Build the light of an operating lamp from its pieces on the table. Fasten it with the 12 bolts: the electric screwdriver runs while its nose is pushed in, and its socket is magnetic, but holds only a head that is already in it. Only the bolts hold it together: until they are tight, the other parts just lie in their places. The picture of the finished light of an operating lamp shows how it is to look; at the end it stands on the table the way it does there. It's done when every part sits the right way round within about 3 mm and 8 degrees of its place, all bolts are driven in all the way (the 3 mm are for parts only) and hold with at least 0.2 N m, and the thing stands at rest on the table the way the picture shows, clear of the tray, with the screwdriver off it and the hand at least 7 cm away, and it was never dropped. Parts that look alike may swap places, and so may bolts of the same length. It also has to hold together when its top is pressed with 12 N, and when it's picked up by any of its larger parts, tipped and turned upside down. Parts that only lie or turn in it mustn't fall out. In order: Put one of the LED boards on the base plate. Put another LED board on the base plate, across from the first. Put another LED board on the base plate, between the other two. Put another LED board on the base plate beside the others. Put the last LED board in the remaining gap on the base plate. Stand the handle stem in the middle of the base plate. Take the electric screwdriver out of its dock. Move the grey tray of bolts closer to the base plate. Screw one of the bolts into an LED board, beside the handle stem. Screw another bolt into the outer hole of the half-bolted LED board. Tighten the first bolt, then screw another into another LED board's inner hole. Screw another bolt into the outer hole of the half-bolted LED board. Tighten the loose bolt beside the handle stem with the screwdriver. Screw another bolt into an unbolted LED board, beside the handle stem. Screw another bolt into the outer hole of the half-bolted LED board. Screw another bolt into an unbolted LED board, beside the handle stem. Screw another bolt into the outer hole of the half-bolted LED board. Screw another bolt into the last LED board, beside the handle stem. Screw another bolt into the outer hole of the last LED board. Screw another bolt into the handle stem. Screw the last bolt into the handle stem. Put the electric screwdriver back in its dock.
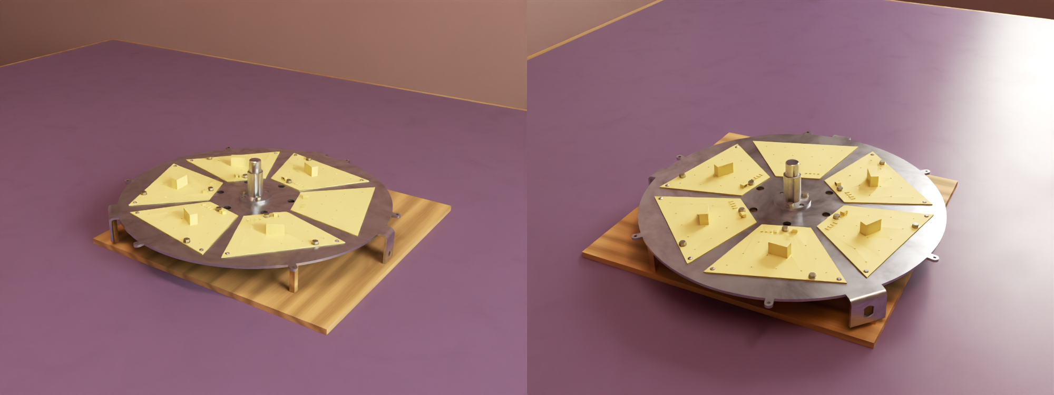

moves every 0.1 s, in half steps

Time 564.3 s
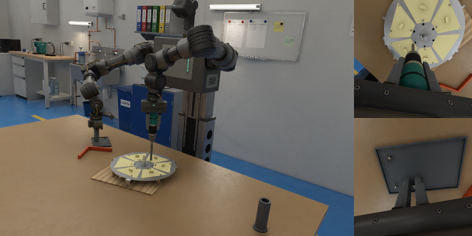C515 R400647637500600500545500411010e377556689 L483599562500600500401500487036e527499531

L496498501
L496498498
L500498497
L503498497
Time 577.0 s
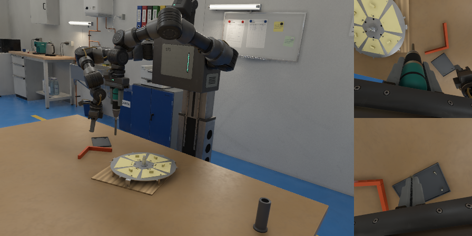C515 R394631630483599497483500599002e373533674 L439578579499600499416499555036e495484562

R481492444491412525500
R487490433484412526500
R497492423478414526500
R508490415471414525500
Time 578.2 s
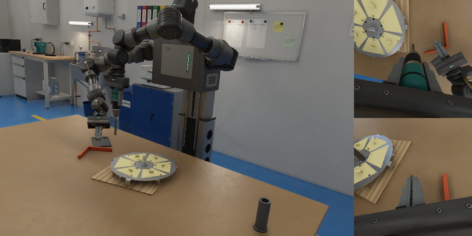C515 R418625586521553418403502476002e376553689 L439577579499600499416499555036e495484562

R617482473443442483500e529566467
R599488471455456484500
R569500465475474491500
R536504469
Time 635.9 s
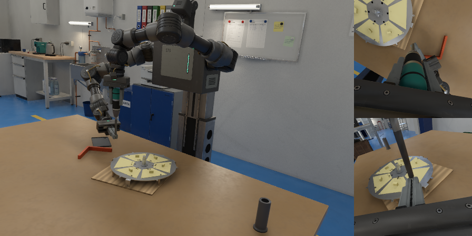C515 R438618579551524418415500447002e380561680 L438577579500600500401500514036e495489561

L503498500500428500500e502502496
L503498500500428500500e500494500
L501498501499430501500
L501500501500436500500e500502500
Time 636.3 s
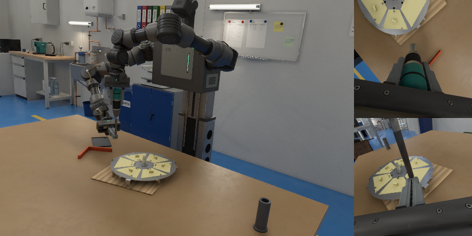C515 R439618579551524418415500447001e380561680 L439577579500600500406499467036e495489560

L500500500500458500500
hold
hold
hold
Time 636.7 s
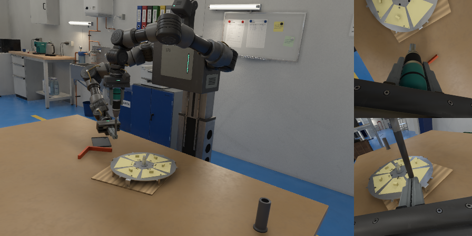C515 R438618579551524418415500447001e380561680 L439577579500600500411500455036e495490560

hold
hold
hold
hold
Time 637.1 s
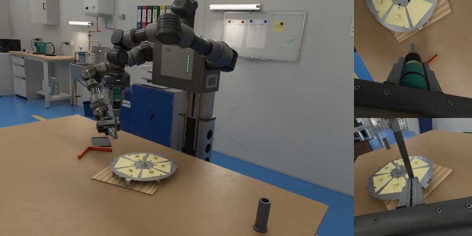C515 R438618579551524418415500447001e380561680 L439577579500600500411500455036e495490560

hold
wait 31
R500500500499500499515
R500500500499500499507
hold
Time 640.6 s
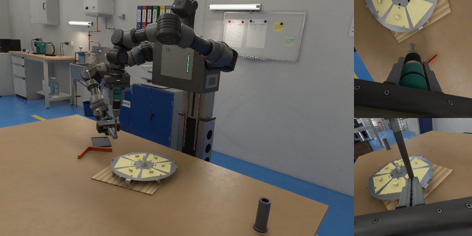C515 R438618579551524417415500447002e380562680 L439577579500600500411500455036e495490560

hold
hold
R501500501
R497498511 L504494499
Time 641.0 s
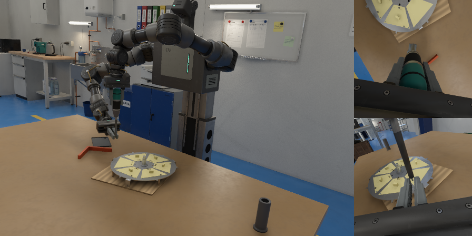C515 R438618579551523417415500447007e380562680 L439578579500600500411500455036e495490560

R485492528 L511488495
R465494547511506506504e477462540 L525490485500504500500
R441502560531516515500 L542498474500510500500
R427514566550526521507 L556506464500514500500
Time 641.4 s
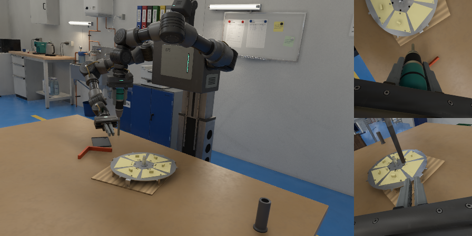C515 R430618588544537418412501453013e376555687 L444577575500600500409499459036e499488556

R423524567563534526500 L569512457500516500500
R423530575571538526500 L574512453500516500500e561494445
R426530588574540524500e479412489 L575512452500516500500
R433526601572542518500 L574510453500516500500
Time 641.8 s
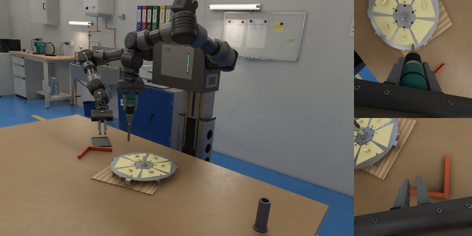C515 R415623604516576437402503478014e371539692 L458580566499600499405499469036e510488545

R444522610567542514500e490426460 L574510453500518500500
R455522616562544508505 L574512453500518500500
R465520621561546503500 L574512450500518500500
R479522624558550498500e501480463 L574518453499516499500
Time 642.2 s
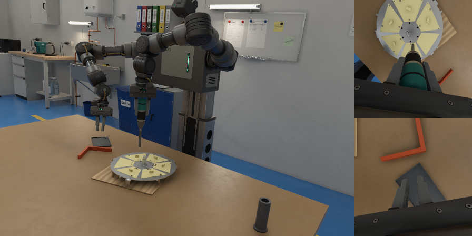C515 R407627627499595470400502509019e370527686 L472583557499600499402498481036e524488536

R493524624554556493500 L569526457499516499500
R502534610544556492497 L552538468500512500500
R507552589534550493500 L529550481501508499500
R509562560523536492507e506550497 L510554493e497534491
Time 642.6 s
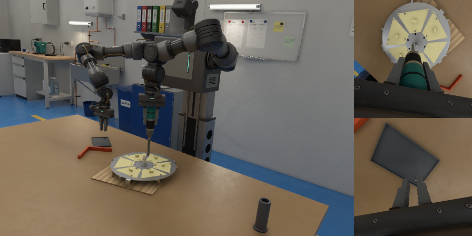C515 R408635646499600497410500543016e370529683 L481591551499600500401499488036e533493530

R505558528510520496500 L501544499
R501538510 L499526501
R500518503
R503504500
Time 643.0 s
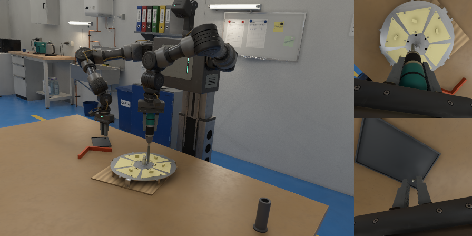C515 R408641648500600500412500548016e371536683 L481597551500600500401500488036e531498530

L501496499
hold
hold
hold
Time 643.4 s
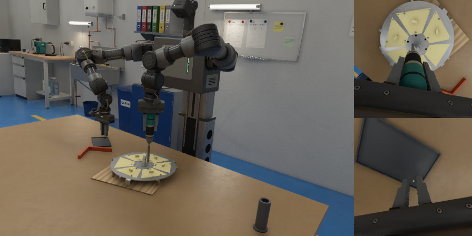C515 R408641648500600500412500548016e371536683 L481597551500600500401500488036e531498530

L501496501499500501500
hold
hold
hold
hold
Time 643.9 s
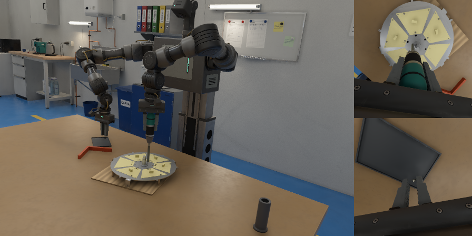C515 R408641648500600499412500548016e371536683 L481596551499600499401499488036e531498530

hold
hold
hold
hold
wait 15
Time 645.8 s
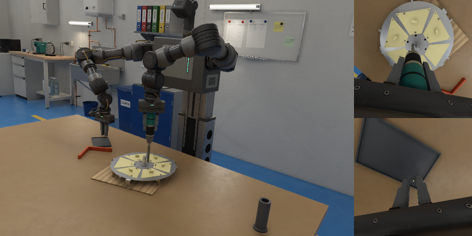C515 R408641648500600499412500548016e371536683 L481596551499600499401499488036e531498530

hold
hold
hold
hold
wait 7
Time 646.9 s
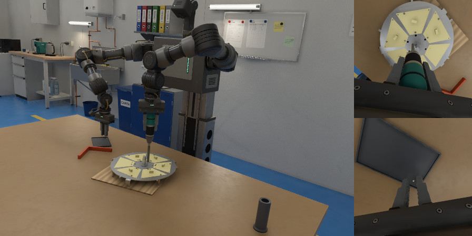C515 R408641648500600499412500548016e371536683 L481596551499600499401499488036e531498530

hold
hold
hold
hold
hold
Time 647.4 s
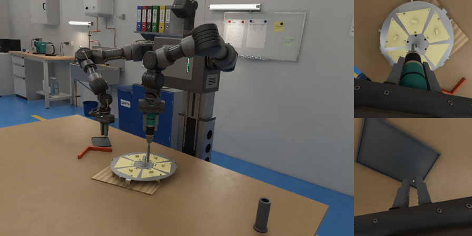C515 R408641648500600499412500548016e371536683 L481596551499600499401499488036e531498530

hold
R499506501500498500500 L499500501
R496520501503496500500 L496504504
R496528501503494500500 L496506504
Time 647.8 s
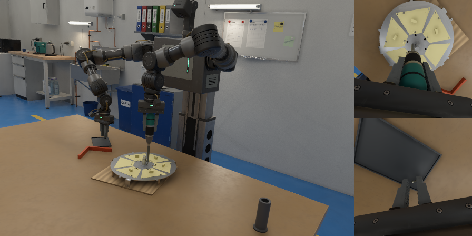C515 R408644648500600501412499547016e371537683 L481597551499600499401499488036e531498530

R497526500 L496504501
R499516501 L497502500
hold
hold
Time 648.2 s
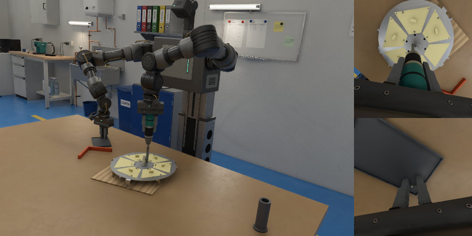C515 R407647649500600501411499546016e372539682 L480598551499600499401499488036e530499530

L499498501
hold
L499500499
L501498499
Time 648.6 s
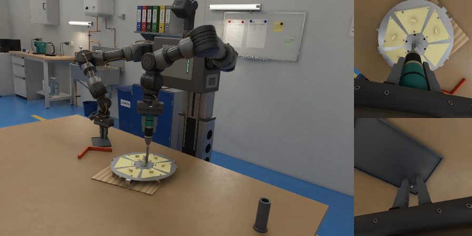C515 R407647649500600501411499545016e372539683 L480598551499600499401499488036e530499530

L503498500
L504498502
L501498504
L498498504
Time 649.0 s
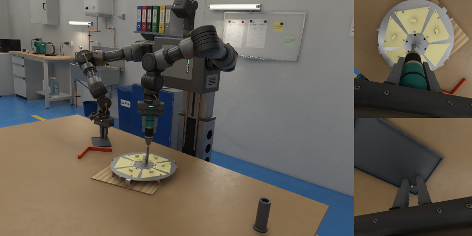C515 R407647649500600501411499545016e372539683 L480598551499600499401499488036e530499530

L496498501
L497498497
L500498497
L503500497
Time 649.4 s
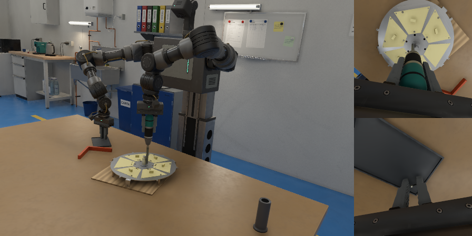C515 R407647649500600501411499545016e372539683 L480599551499600499401499488036e530499530

L503500500
L503500503
hold
hold
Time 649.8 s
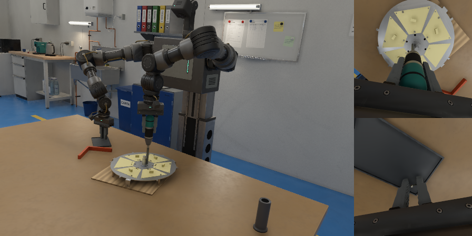C515 R407647649500600501411499545016e372539683 L480599551499600499401499488036e530500530

hold
L500496500
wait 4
L500498500
R501500499500500500484 L500500500
L500504500
L501506501
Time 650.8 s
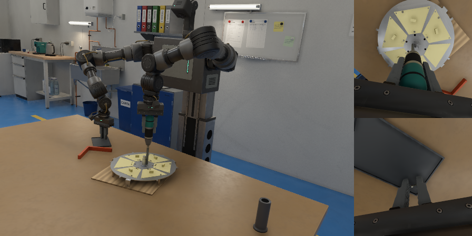C515 R407647648500600501411499545016e372539682 L480599551499600499401499488036e530500530

L501508501
L500510500
R500500500 L500510500
L500510500
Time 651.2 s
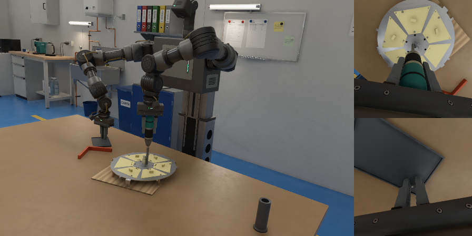C515 R407647648500600501411499545011e372539682 L480600551499600499401499488036e529501530

R500492500
R500480497
R503482489 L500508500
R506496478
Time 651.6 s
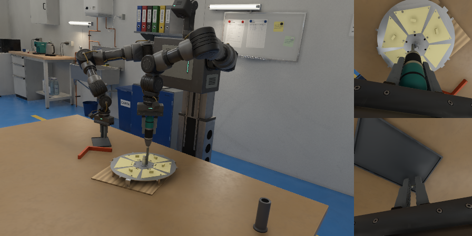C515 R407644648500600500411499545011e372538682 L480600551499600499401499488036e529501530

R506512480
R503518489500500500514
R500514497500500500505
L501508501
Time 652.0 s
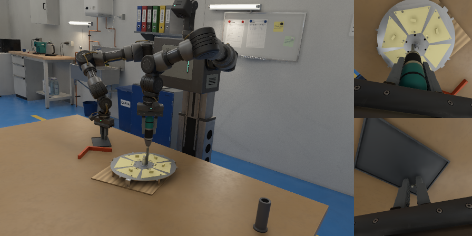C515 R408646645500600501411499546014e373540679 L480600551499600499401499488036e529501530

hold
hold
hold
hold
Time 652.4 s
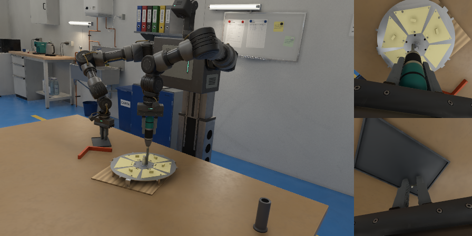C515 R408647645500600501411499545016e373540679 L480600551499600499401499488036e529501530

hold
hold
hold
hold
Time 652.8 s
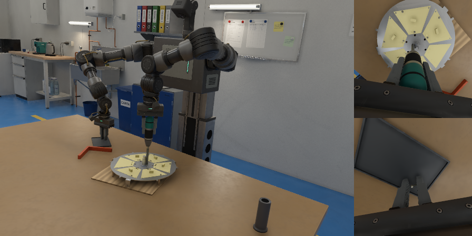C515 R408647645500600501411499545016e373540679 L480601551499600499401499488036e529501530

R500490500500498500500 L500508500
R500478500500494500503
R500476500500484500500
R500486500500472500495
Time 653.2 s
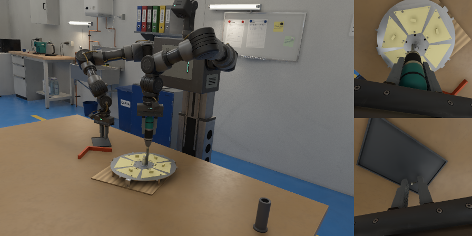C515 R408643645499600500409499541019e372538680 L480601551499600499401499488036e529501530

R500496503500464500500
R499500501500460500500 L500508500
R499500501500460500506
R499500501500460500500
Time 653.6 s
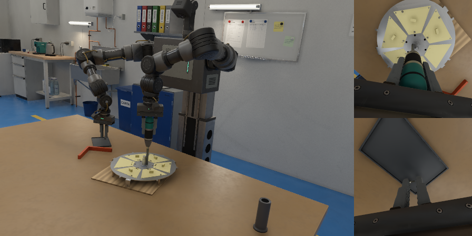C515 R408643646499600500401499517014e372537680 L480601551499600499401499488036e529501530

R500498503500462500500
R500498503500462500500
R500498500500460500500 L500508500
R499500501500460500497
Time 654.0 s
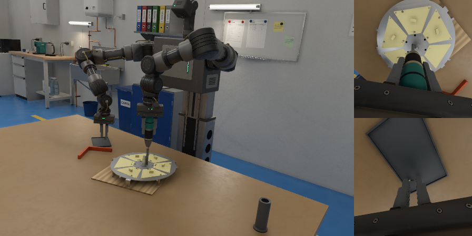C515 R408643646499600500400499494014e372537680 L480601551499600499401499488036e529501530

R499498501500460500507
R499498501500462500500 L501508501
R499498501500462500500e500504506
R500500503500460500500
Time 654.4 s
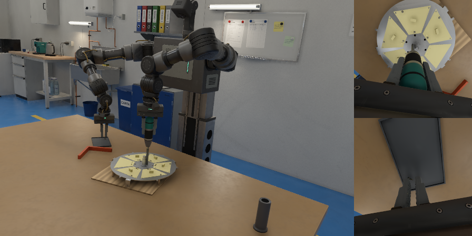C515 R408642646499600500405499467011e372536680 L480601551499600499401499488036e529502530

R500500503501460499500
R499498501500460500503
R499498501500462500500
R500498503500462500495
